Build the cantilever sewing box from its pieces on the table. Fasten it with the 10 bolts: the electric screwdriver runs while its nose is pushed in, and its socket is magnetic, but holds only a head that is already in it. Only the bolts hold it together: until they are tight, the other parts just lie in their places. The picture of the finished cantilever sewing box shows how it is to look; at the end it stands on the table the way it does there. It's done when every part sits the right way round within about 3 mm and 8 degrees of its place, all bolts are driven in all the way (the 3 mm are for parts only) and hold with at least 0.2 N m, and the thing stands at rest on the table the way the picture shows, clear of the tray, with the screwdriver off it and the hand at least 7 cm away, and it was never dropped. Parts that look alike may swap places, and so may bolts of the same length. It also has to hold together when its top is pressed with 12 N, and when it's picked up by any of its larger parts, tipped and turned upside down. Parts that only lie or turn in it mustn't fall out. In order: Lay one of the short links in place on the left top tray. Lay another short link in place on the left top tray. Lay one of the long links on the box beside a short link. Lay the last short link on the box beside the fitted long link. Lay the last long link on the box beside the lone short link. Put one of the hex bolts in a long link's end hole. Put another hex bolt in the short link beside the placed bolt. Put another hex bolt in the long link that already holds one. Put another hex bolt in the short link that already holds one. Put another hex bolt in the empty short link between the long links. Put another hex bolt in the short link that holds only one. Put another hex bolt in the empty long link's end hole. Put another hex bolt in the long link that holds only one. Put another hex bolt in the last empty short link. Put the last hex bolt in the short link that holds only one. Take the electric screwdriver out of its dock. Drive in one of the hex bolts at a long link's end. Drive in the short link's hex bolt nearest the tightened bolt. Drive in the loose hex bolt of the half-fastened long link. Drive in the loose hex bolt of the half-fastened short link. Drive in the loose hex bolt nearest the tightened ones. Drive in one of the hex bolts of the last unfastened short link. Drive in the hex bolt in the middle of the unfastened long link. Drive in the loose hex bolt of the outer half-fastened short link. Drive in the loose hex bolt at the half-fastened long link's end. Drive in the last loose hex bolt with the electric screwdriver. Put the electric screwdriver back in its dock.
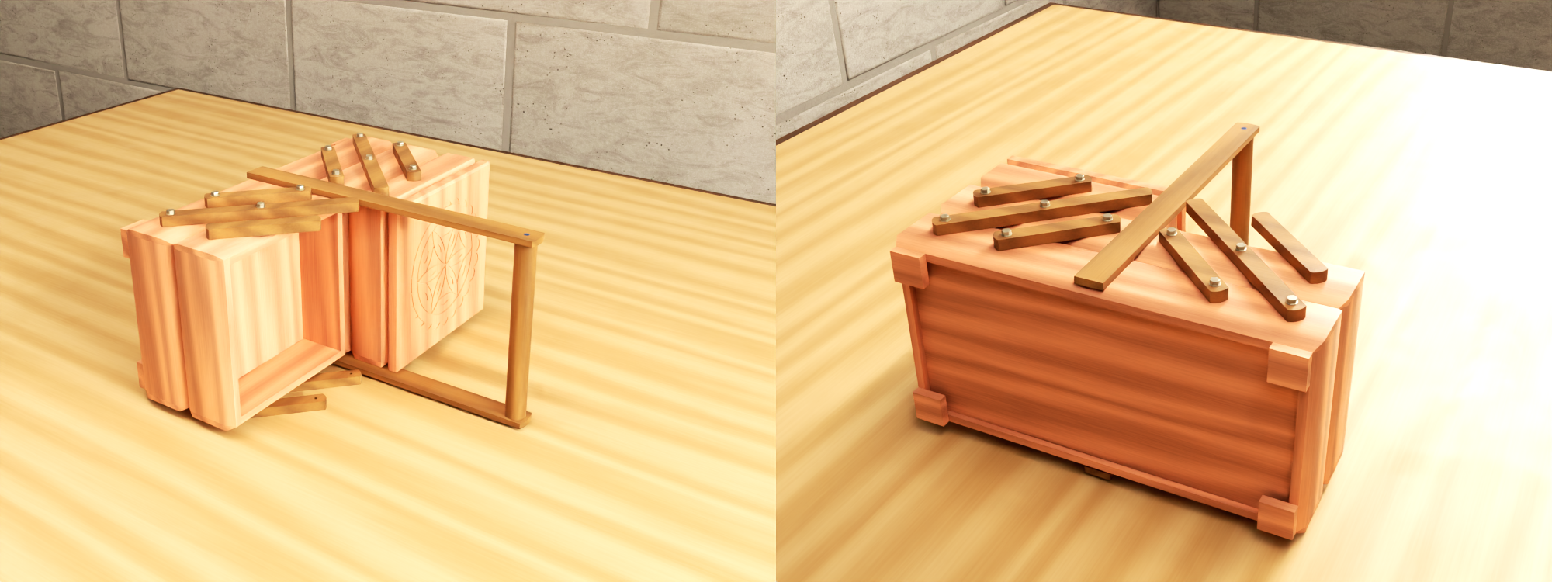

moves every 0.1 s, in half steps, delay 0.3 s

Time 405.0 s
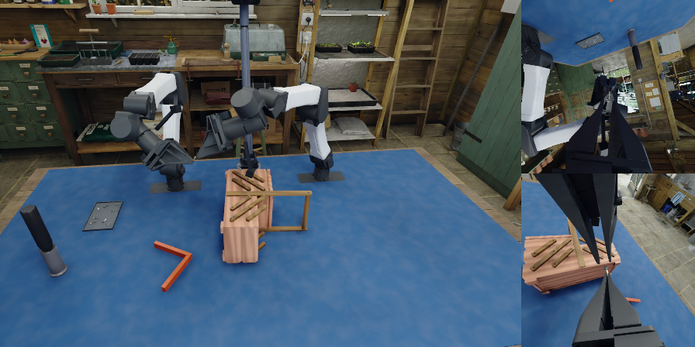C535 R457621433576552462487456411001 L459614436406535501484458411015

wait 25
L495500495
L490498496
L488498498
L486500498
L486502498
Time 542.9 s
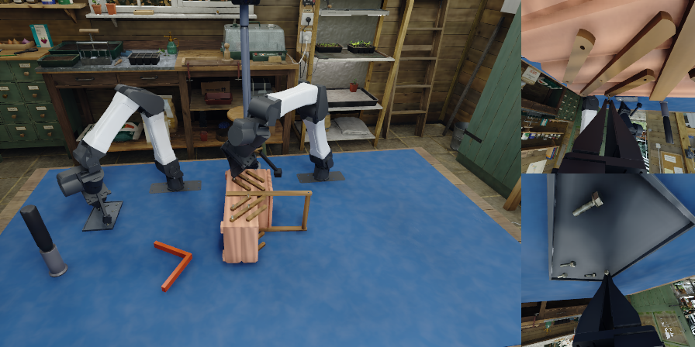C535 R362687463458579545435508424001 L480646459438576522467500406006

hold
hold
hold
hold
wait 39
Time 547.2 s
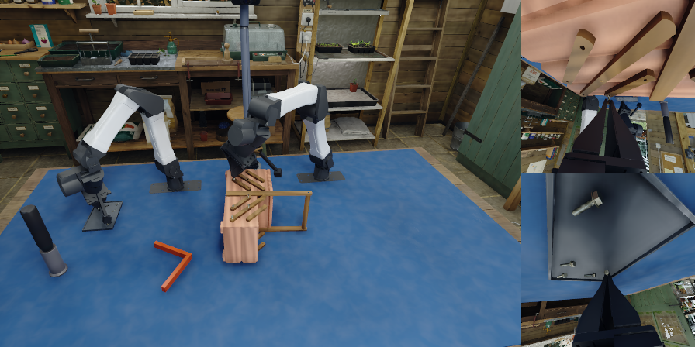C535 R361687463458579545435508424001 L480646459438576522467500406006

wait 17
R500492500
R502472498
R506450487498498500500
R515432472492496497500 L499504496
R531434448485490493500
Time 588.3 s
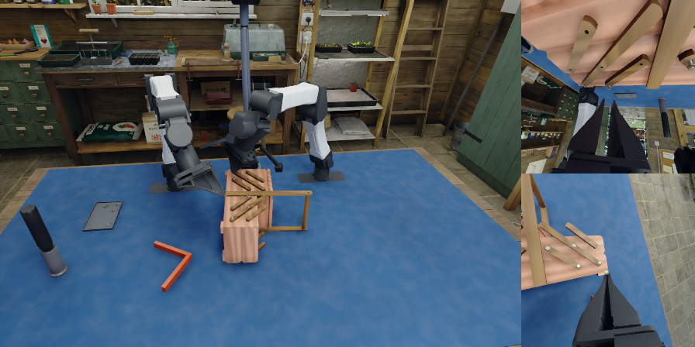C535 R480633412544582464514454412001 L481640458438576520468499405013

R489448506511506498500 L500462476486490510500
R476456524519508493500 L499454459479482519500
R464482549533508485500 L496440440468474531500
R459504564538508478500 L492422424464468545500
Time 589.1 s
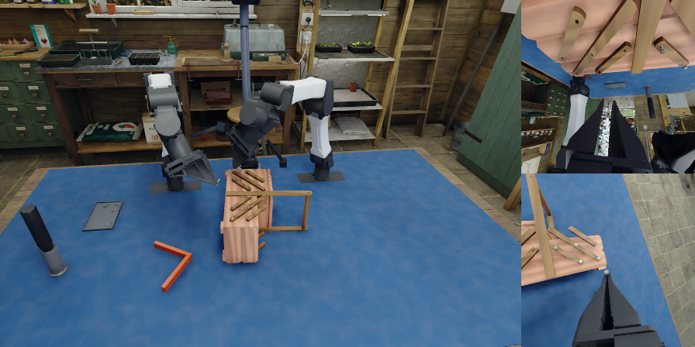C535 R474626414547582468506461408001 L483632452428569504479485403015

L472430386492454560500
L460456396498460548500
L449470417500470538500
L444478436499478528500
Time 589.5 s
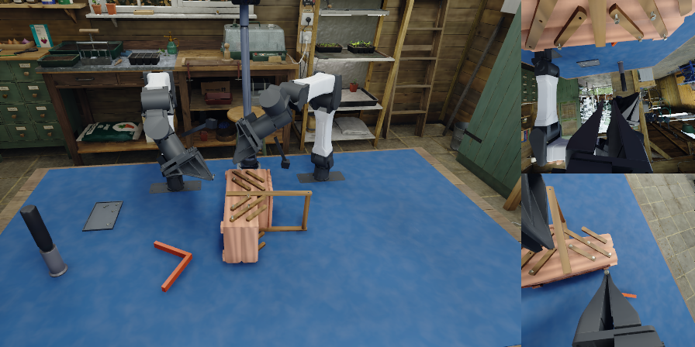C535 R472626420554580473502467406001 L483620438414547481505471404015

L450486457
L467488468
L482490473497494508500
L494494473
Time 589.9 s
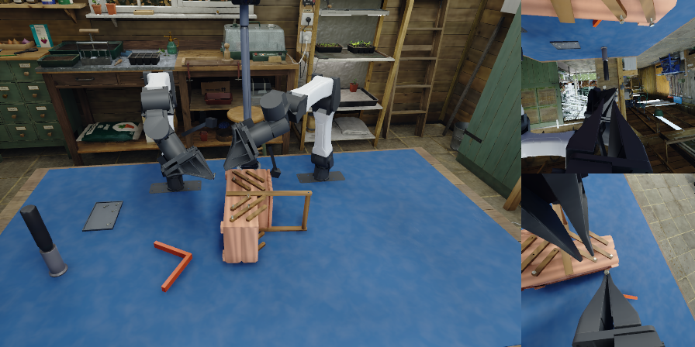C535 R472625420555579474502467405001 L477618427411533470523475406015

L500498478
L501498484
L500498488
hold
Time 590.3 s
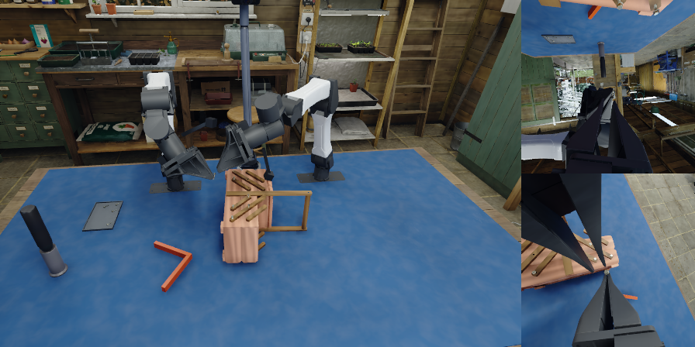C535 R472625420555579474502467405001 L474617424410530467526475407015

hold
hold
hold
hold
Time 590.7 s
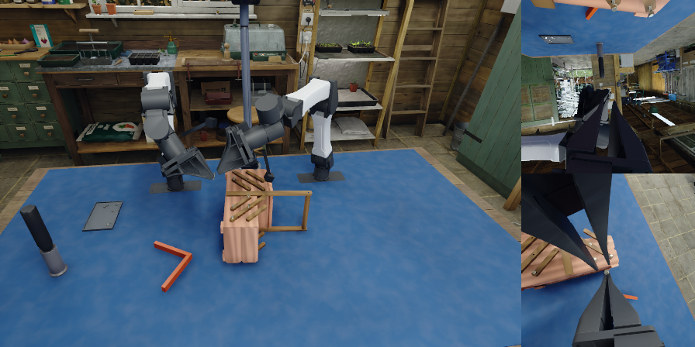C535 R472625420555579474502467405001 L474618422411530467526475407015

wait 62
L494496497
L488500496
L483502495
L481504493
L483502491
L487500490
hold
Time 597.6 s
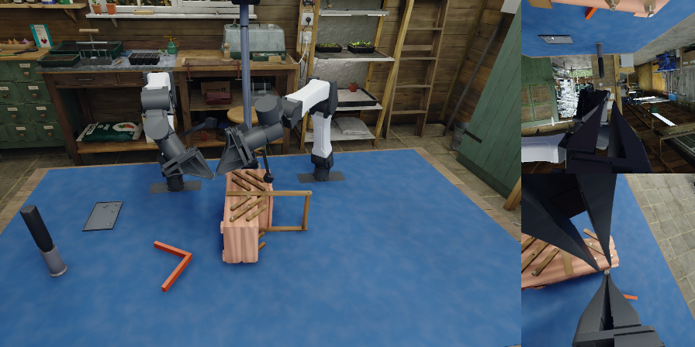C535 R472625420555579474502467405001 L473618423411530467526475407015

hold
hold
L497496493498498502485
hold
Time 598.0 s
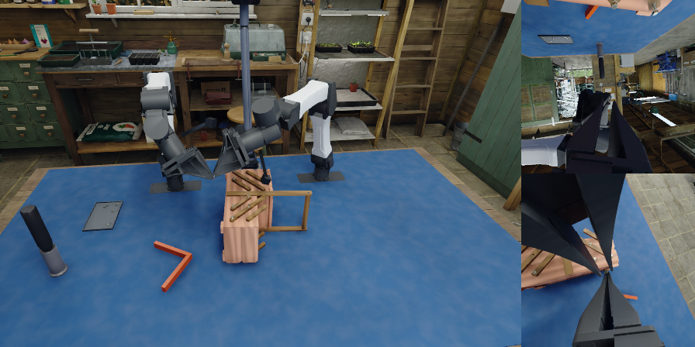C535 R472625420555579474502467405001 L471619422410530467526475407015

hold
hold
hold
hold
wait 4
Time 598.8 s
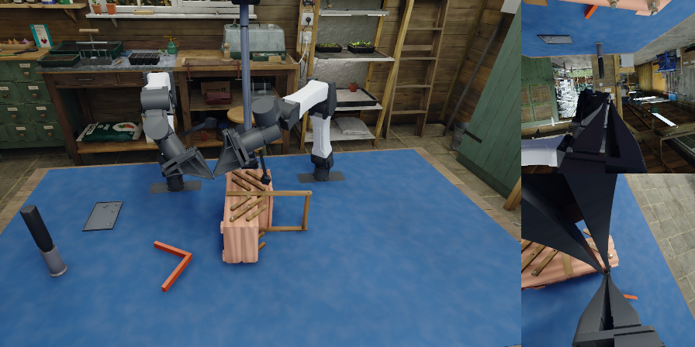C535 R472625420555579474502467405001 L471619422410530467526475407006

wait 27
L497496495500498502514
L497496495500498502509
hold
L504496499
L512494500
L514494502
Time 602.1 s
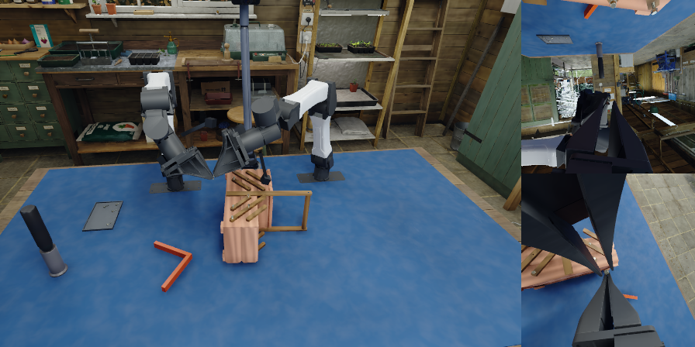C535 R472625420555579474502467405001 L471619422411530467526475407015

hold
L506492503
hold
hold
hold
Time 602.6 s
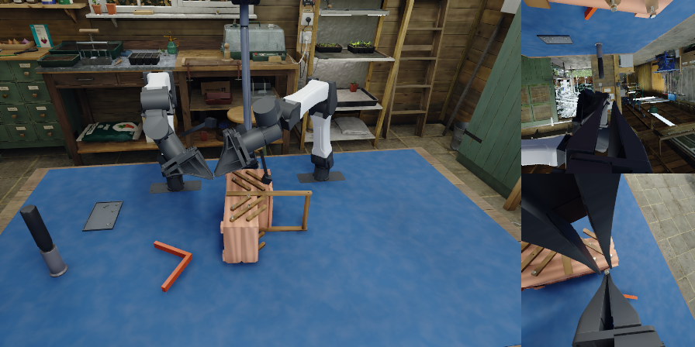C535 R472625420555579474502467405001 L473619422411530466527475407015

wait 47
L498494502
L492494501
L488494500
L486496498
L487500496
L489504494500500500500
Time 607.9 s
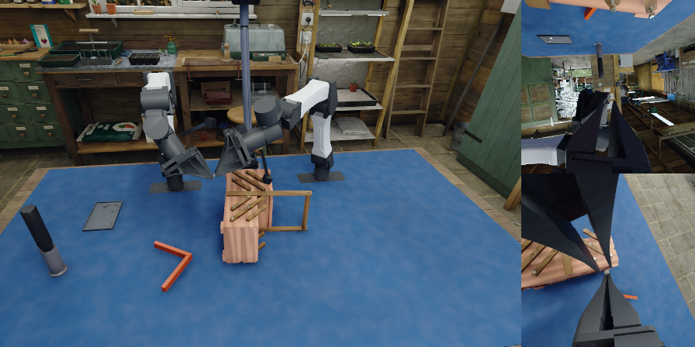C535 R472625420555579474502467405001 L473619422411530466527475407015

L491502494
hold
L496500497500498500485
hold
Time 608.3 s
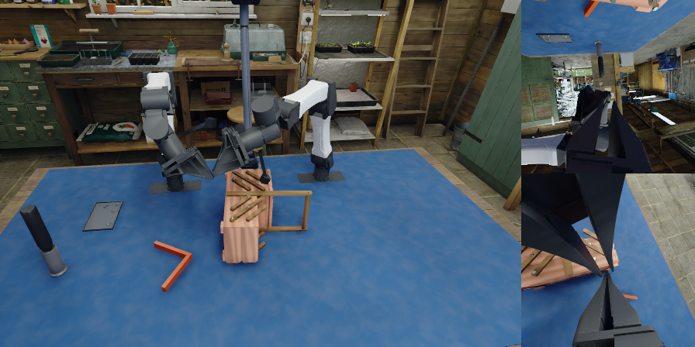C535 R472625420555579474501467406001 L471618422410529467526474407015

hold
hold
hold
hold
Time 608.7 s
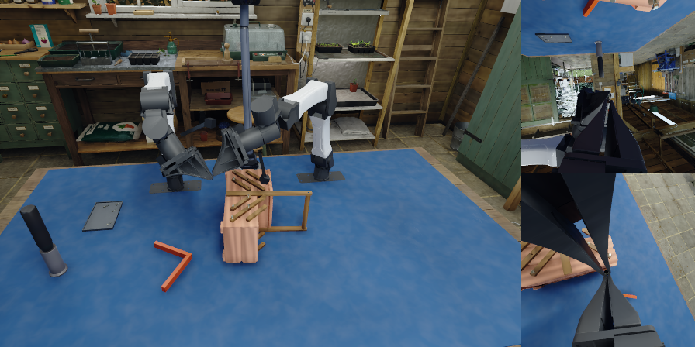C535 R472625420555579473501467406001 L471618422410529467526474407006

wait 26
L498500498500500500514
L498500498500500500509
hold
hold
hold
L506498503
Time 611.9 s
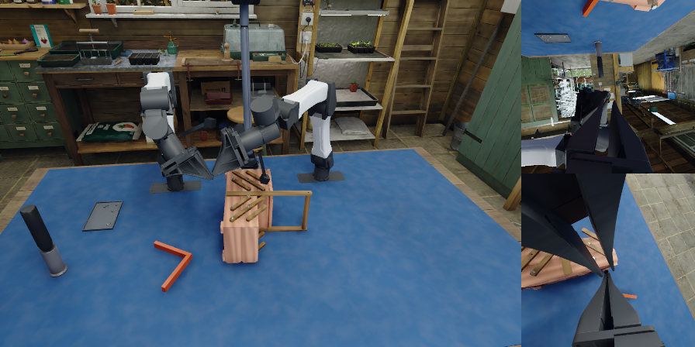C535 R472625420555579473501467406001 L471618421411529466527474407015

L513494504
L515494507
L511494508
hold
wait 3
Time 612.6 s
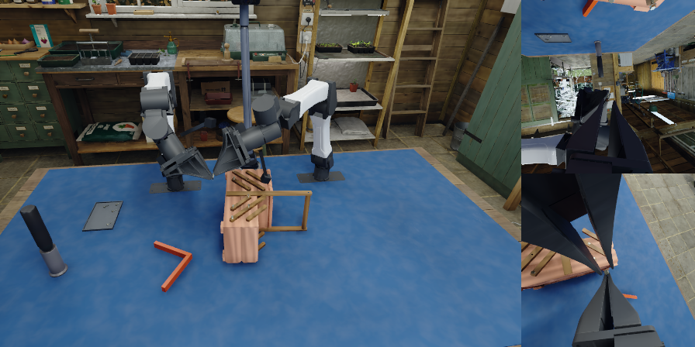C535 R472625420555579473501467406001 L472617421411529466527474407015

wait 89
L498504502
L492506499
L490508498
L488508498
L490506498
L490502500
hold
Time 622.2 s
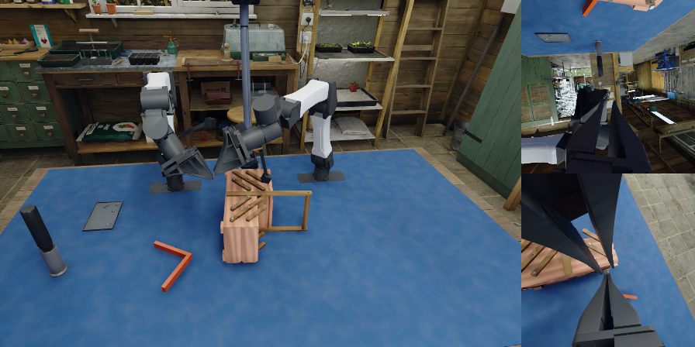C535 R472625420556579473501467406001 L472617421411529466527474407015

L494500499500500500485
hold
hold
L496500499500500502500
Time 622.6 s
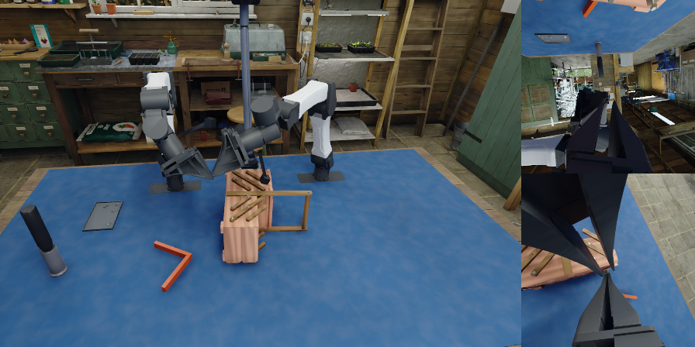C535 R472625420555579473501467406001 L471618421411530466526474407015

hold
hold
hold
hold
hold
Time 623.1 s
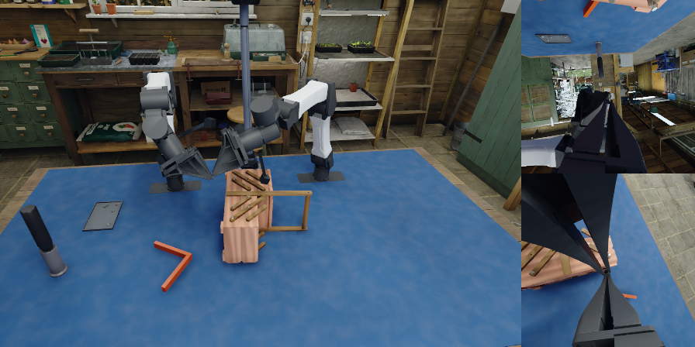C535 R472625420555579473501467406001 L471618421411530466526474407006

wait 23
L496500499500500502514
L496500499500500502509
hold
hold
hold
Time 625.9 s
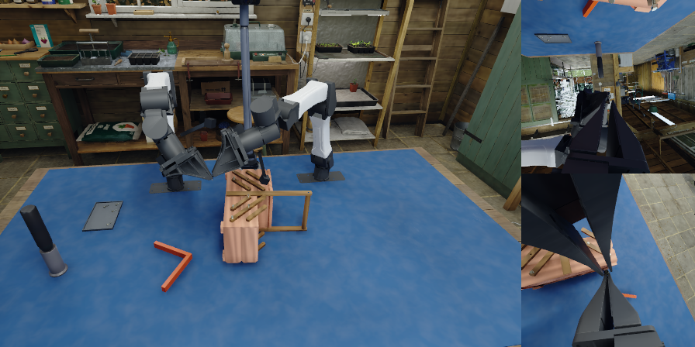C535 R472625420555579473501467406001 L471618421411530466527474407010

L504498503
L512494502
L515494505
L511494506
hold
L503496505
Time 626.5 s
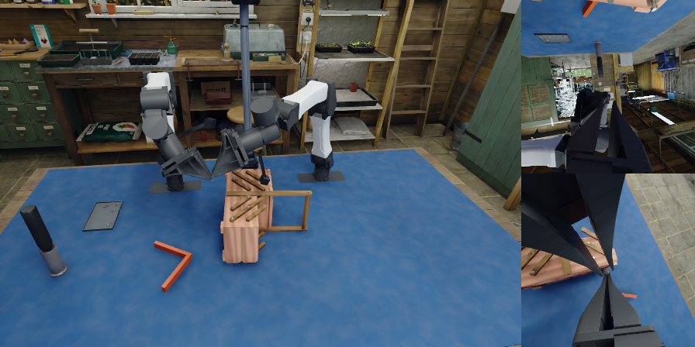C535 R472625420555579473501467406001 L471618421411529466527474407015

hold
hold
hold
hold
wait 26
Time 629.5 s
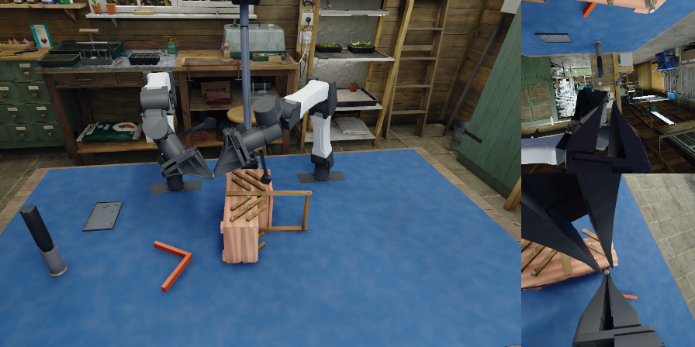C535 R472625420555579473501467406001 L472618421411529466527474407015

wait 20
L505494505
L509492506500504500500
L509496506498508498500
L507502507499514496500
L505504509497520493500
L502508511497524491500
L500512510497528491500
L500514512498528489500
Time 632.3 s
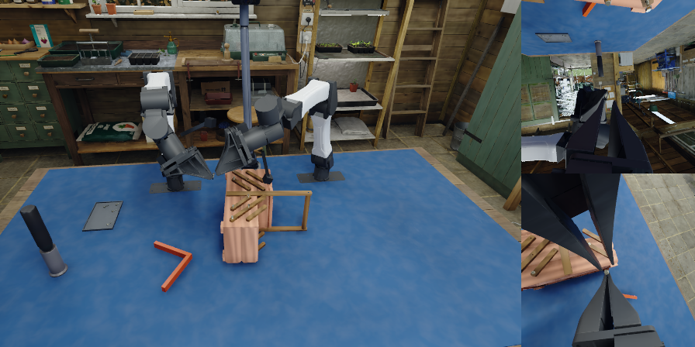C535 R472625420556579473501467406001 L474617421410529466527474407015

L500514512498530489500
L500514514498528489500
L497514516498528489500
L497516516498528489500
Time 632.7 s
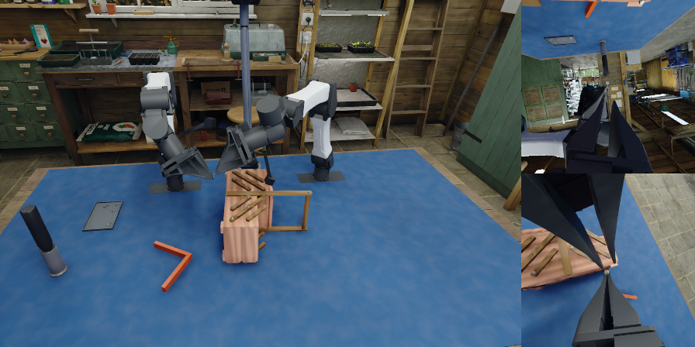C535 R472625420556579473501467406001 L474616421408530474517470406015

hold
L500516512
hold
hold
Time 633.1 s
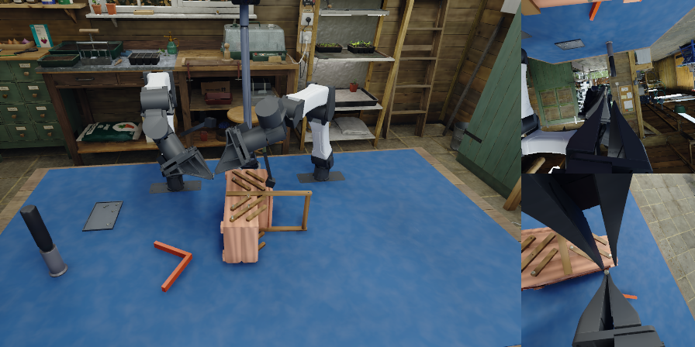C535 R472625420556579473501467406001 L473616421407532484505467406015

hold
hold
L499504504
hold
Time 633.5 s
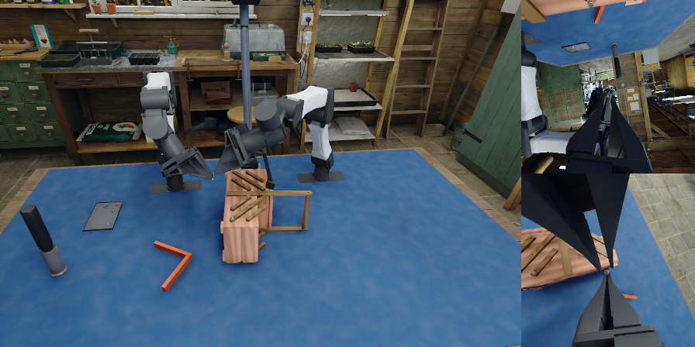C535 R472625420556579473501467406001 L473618422407535489499467406015

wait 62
L494504501
L490506500
L488508500
L488508500
L490508500
L492506499
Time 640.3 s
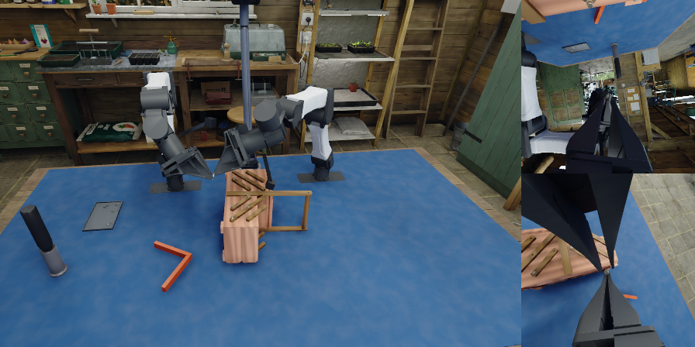C535 R472625420556579473501467406001 L472618422407535489498467406015

hold
L496504497502500500485
hold
hold
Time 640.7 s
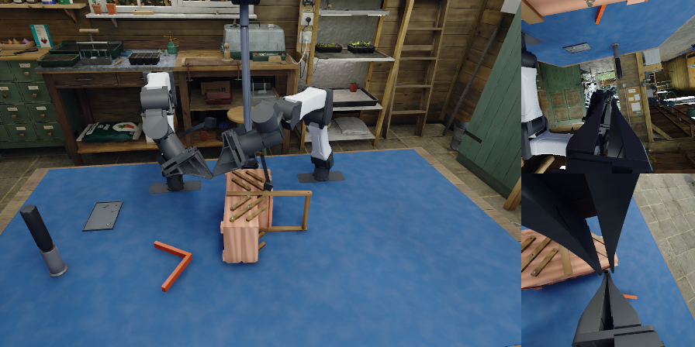C535 R472625420556579473501467406001 L471619422407535490498467406015

L498502500
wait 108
R504496503501500496514
R504496503501500496508
hold
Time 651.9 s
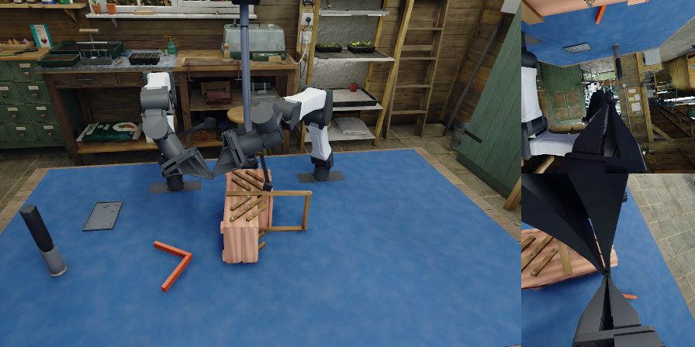C535 R472625420555579473501467406001 L471619422407535490497467406006

hold
hold
R502494500
R500494500
